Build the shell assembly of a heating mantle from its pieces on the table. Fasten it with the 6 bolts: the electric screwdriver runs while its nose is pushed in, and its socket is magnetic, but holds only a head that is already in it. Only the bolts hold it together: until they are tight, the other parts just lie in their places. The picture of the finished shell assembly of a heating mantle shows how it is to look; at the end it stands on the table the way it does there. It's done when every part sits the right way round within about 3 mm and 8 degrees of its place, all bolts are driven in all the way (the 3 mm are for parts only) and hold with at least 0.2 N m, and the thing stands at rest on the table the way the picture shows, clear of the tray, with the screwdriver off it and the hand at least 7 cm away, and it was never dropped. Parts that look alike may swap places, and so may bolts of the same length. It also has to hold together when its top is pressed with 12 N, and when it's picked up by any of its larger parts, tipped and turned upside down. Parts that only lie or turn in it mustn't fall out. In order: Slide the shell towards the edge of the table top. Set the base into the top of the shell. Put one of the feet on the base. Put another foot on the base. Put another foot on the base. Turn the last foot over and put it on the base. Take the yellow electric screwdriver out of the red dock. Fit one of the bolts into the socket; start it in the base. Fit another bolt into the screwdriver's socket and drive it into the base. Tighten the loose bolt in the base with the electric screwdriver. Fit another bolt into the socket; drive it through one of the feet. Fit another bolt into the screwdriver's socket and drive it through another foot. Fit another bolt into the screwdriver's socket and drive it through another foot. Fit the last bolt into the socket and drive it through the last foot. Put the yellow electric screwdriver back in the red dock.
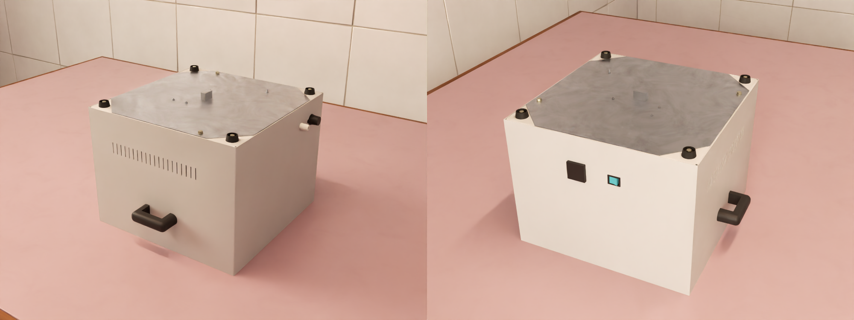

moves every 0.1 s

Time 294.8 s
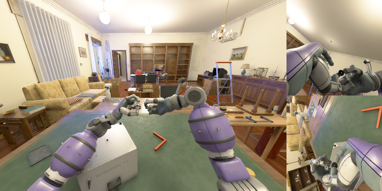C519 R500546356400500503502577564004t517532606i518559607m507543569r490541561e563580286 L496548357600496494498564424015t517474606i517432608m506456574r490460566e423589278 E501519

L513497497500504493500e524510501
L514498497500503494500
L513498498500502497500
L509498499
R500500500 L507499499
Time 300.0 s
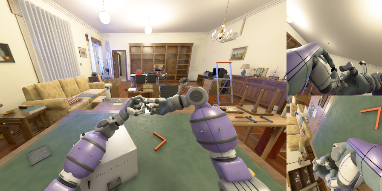C519 R502546356400500503502577564015t517526606i517568608m507543574r490540566e564581286 L503546356599489490500564424004t518467606i518441608m507455564r490458557e432593279 E501519

R516500500
R519500499
R519500499
R512500500
hold
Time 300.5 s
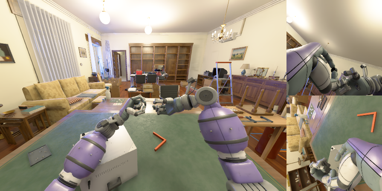C519 R510546355400500503502577564015t517526606i517568608m507543574r490540566e568581284 L503546356599489490500564424004t518467606i518441608m507455564r490458557e432593279 E501519

hold
hold
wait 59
R502501499501500498500
R505502499504499495500
R507503499507498491500
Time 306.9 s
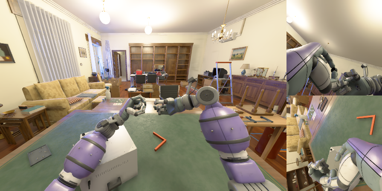C519 R511547355400505502505574567015t517526606i517568608m507543574r490540566e569580284 L503546356599489490500564424004t518467606i518441608m507455564r490458557e432593279 E501519

R509504498510498488500
R511504497512498487500
R511504496512498486500
R511505497512497486500
R511504497512497486500
